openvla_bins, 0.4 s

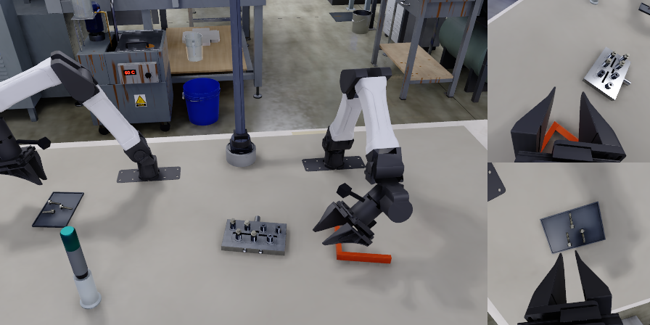R -573 47 1245, 25 83 50, -13 54 -83, 23. L 188 173 1058, -71 69 16, -34 -53 77, 45. Camera 847, -1 -81 -58

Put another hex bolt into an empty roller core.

129 155 146 135 141 109 77 128 128 128 128 128 128 155
